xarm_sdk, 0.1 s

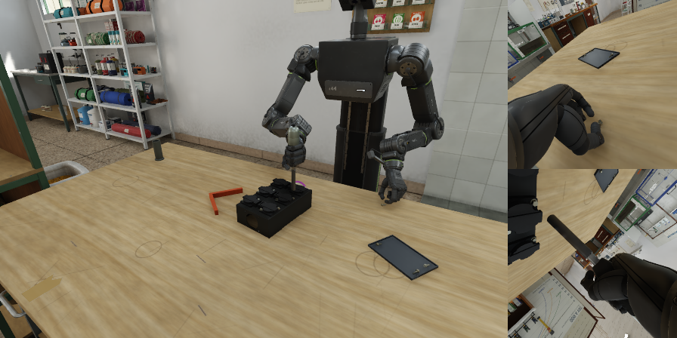R 641 1 217, 96 -26 -12, 23 96 -18, 0, tips 30 53 86, 17 30 59, 5 26 62, -7 23 59, -17 23 58. L 361 244 16, 24 -23 -94, -69 -72 0, 4, tips 15 -27 91, 15 -51 92, 6 -37 62, -8 -34 55, -18 -33 50. Base. Camera 1338 426 577, -72 -55 -42, -59 81 -5
right.set_servo_cartesian([641.1, 0.6, 217.2, -123.1, 77.5, -137.4])
right.set_gripper_position(0)
right.move_thumb(29.7, 53.4, 85.9)
right.move_index(16.6, 30.2, 58.8)
right.move_middle(4.8, 26.0, 62.5)
right.move_ring(-7.2, 22.7, 59.1)
right.move_little(-17.3, 23.0, 58.4)
left.set_servo_cartesian([360.9, 244.2, 16.3, 180.0, -19.5, -43.9])
left.set_gripper_position(47)
left.move_thumb(14.5, -27.1, 90.8)
left.move_index(15.1, -51.4, 92.0)
left.move_middle(5.7, -36.8, 62.4)
left.move_ring(-8.1, -34.0, 55.5)
left.move_little(-17.9, -33.0, 50.1)
base.move(0.0, 0.0, 0.0)

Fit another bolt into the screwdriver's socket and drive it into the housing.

right.set_servo_cartesian([641.2, 1.1, 217.6, -124.0, 77.4, -138.3])
right.move_thumb(28.8, 55.2, 85.3)
right.move_index(16.6, 37.2, 45.9)
right.move_middle(4.4, 39.7, 49.0)
right.move_ring(-8.7, 37.7, 45.0)
right.move_little(-17.7, 34.9, 36.3)
left.set_servo_cartesian([362.4, 243.9, 18.6, 180.4, -18.0, -62.5])
left.set_gripper_position(45)
left.move_thumb(14.6, -27.2, 90.8)
left.move_index(15.1, -51.3, 92.0)
left.move_middle(5.7, -36.9, 62.6)
left.move_ring(-8.1, -34.1, 55.1)
left.move_little(-17.8, -32.9, 49.6)
base.move(0.0, 0.1, 0.0)
